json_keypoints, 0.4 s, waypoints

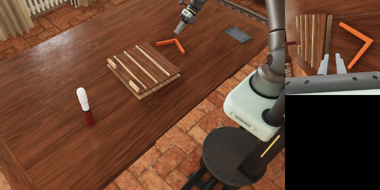R 600 -2 121, 8 68 -72, 14 -73 -67, 15. Base. Camera -113 934 963, 47 -43 -77, -68 -73 0
{"arm": {"points": [590.5, -84.1, 208.4, 597.3, 10.8, 133.3, 602.4, -14.8, 109.6]}, "base": [0.0, 0.0, 0.000]}

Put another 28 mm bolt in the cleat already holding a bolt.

{"arm": {"points": [560.8, -158.7, 203.8, 572.6, -61.6, 132.1, 567.4, -85.8, 107.1]}, "base": [0.0, 0.2, 0.000]}
